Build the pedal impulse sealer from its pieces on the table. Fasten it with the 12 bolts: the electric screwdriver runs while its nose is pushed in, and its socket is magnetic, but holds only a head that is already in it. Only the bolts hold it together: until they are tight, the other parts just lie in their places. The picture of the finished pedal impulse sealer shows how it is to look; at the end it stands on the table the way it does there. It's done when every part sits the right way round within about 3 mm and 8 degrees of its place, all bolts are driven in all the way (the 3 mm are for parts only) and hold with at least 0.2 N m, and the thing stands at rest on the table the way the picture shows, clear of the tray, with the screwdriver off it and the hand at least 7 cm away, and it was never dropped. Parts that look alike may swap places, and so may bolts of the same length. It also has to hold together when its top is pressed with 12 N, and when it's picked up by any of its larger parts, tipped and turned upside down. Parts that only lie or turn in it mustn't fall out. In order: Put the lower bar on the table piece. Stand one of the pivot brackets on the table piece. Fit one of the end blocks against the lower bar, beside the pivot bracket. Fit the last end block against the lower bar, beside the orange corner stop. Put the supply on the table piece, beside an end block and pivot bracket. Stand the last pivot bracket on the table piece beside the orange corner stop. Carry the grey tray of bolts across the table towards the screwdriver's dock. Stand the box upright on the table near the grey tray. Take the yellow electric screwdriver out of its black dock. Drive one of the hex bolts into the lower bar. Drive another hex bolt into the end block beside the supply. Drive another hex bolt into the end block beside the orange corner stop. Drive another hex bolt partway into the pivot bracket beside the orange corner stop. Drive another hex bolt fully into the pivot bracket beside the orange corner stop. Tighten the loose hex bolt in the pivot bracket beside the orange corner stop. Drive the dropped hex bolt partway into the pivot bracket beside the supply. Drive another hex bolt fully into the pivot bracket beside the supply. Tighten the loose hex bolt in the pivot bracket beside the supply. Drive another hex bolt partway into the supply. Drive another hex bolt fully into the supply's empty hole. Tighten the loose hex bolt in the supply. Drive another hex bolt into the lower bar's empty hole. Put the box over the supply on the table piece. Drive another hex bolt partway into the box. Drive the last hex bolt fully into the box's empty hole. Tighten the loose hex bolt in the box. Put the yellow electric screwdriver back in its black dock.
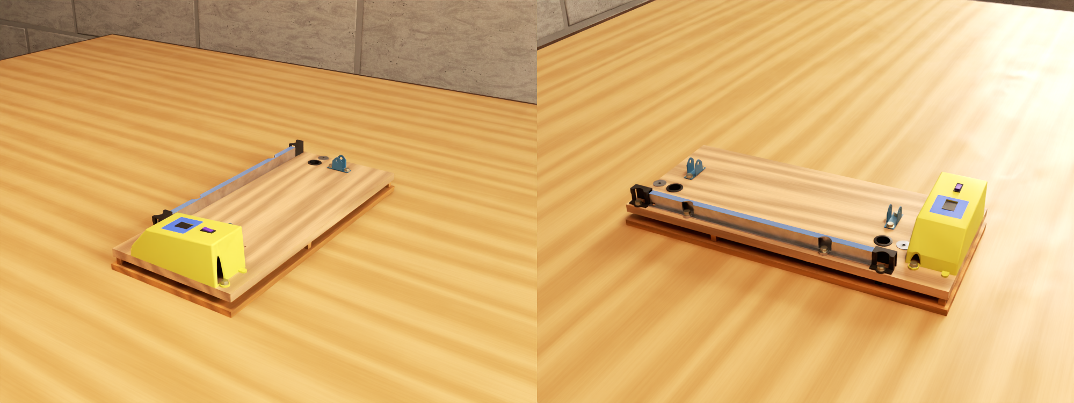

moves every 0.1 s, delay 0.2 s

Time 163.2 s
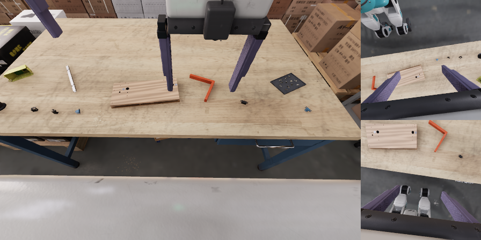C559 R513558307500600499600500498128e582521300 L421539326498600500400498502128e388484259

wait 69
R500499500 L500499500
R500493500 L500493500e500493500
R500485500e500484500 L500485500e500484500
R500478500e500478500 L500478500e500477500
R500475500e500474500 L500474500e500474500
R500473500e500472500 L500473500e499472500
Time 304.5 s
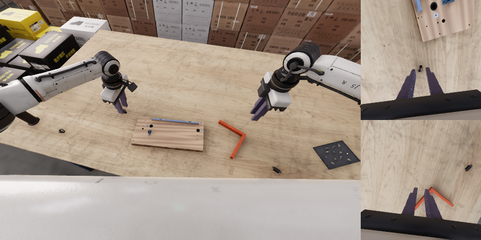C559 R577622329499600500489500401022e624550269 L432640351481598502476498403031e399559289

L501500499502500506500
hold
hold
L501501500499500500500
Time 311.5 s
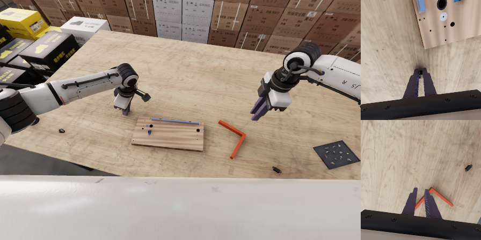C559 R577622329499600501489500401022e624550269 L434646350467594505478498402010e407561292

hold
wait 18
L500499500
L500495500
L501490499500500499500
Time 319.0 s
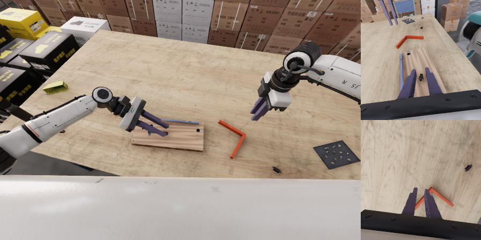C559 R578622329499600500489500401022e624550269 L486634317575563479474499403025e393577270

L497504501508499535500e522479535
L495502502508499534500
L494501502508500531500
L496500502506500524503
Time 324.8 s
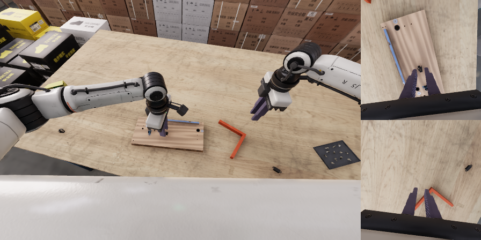C559 R577622329499600501489500401022e624550269 L484637318500600498476498403023e413564294

L500503500
L500502500
hold
hold
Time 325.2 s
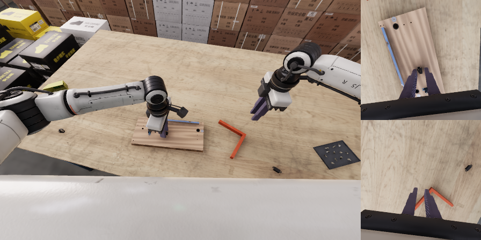C559 R577622329499600501489500401022e624550269 L484639318500600498476498403023e413565293

L500500500500500500497
hold
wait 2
L500499500500500500497
hold
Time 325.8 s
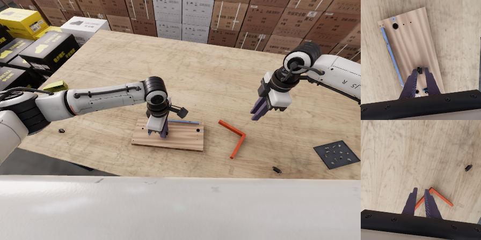C559 R577622329499600500489500401022e624550269 L484640318500600498476498403020e413565293

L500500501500500500497
hold
L500500500500500500497
hold
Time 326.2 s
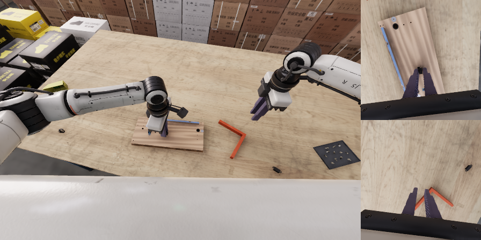C559 R577622329499600501489500401022e624550269 L484640318500600498476498403014e413565293

L500500500500500500497
hold
hold
hold
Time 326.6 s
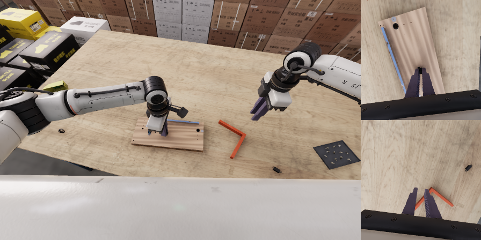C559 R577622329499600501489500401022e624550269 L484639318500600498476498403009e413565293

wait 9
L500497500
L499492500
L494486505500499500500
L488483511500498500500e491487502
L479486519499496500500
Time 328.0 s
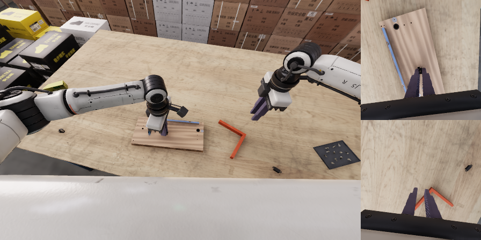C559 R577622329499600500489500401022e624550269 L484638318500600498476498403009e413564293

L471491527499495500500
L467497530500495500500
L468502530500495500500
L475508523500496500500
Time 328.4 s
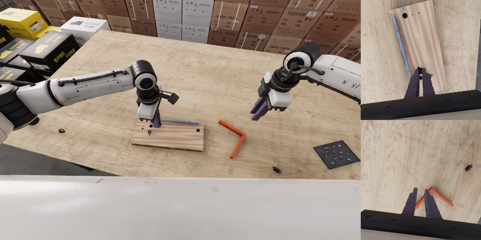C559 R577622329499600501489500401022e624550269 L475632326500600497482497402009e408560293

L483511515501497500500
L492511507
L498508503
L500505500
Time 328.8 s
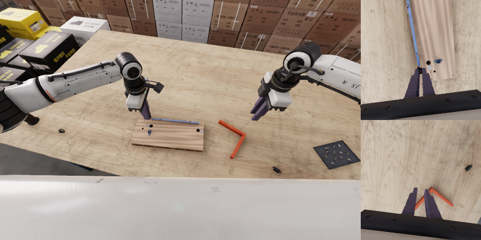C559 R577622329499600501489500401022e624550269 L464635336500600497488497401009e404559291

hold
hold
hold
hold
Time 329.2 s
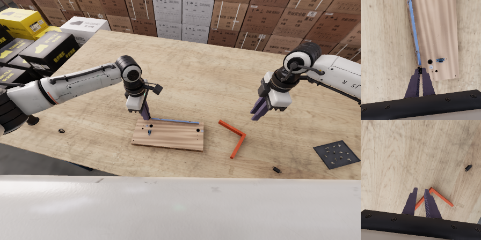C559 R577622329499600500489500401022e624550269 L463637337500600498488498401009e404560291

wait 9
L500501500
L501503500
L501504500
L501504500
L502504500
